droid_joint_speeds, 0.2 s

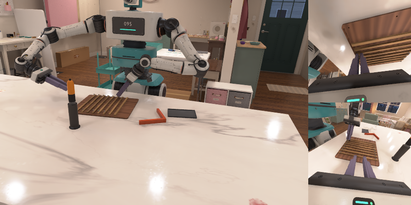R joints 69 54 -94 63 -27 83 -114, 450 -231 97, -22 87 -44, 97 24 0, 25. L joints 34 44 -69 131 -126 62 170, 286 3 38, 4 -59 -80, 100 8 -1, 6. Torso joints 344. Base. Camera 1454 561 495, -89 -26 -37, -30 95 4

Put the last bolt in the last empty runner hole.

[0.00, 0.00, 0.00, -0.01, 0.00, 0.00, 0.00, 0.81, -0.01, -0.01, 0.00, -0.03, 0.00, -0.01, -0.02, 1.00, 0.000, 0.000, 0.000, 0.00]
